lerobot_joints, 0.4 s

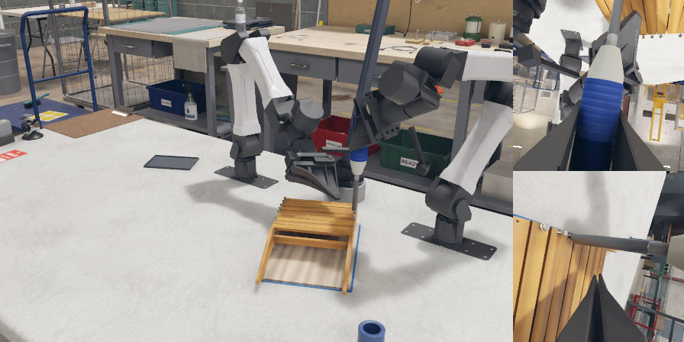R joints 70 -7 141 -13 105 89, 205 93 108, 53 69 -50, 17 50 85, 3. L joints 20 -37 119 69 34 -58, 179 127 224, -3 -87 -48, 100 -5 3, 37. Camera 1151 657 618, -71 -59 -38, -64 77 -2
{"right_j1.pos": 70.0, "right_j2.pos": -6.7, "right_j3.pos": 141.1, "right_j4.pos": -12.9, "right_j5.pos": 105.1, "right_j6.pos": 89.4, "right_grip.pos": 3, "left_j1.pos": 20.5, "left_j2.pos": -37.4, "left_j3.pos": 119.1, "left_j4.pos": 68.7, "left_j5.pos": 33.8, "left_j6.pos": -57.7, "left_grip.pos": 50}

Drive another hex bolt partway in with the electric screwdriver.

{"right_j1.pos": 70.0, "right_j2.pos": -6.7, "right_j3.pos": 141.1, "right_j4.pos": -12.9, "right_j5.pos": 105.1, "right_j6.pos": 89.4, "right_grip.pos": 3, "left_j1.pos": 20.5, "left_j2.pos": -37.4, "left_j3.pos": 119.1, "left_j4.pos": 68.7, "left_j5.pos": 33.8, "left_j6.pos": -57.7, "left_grip.pos": 36}
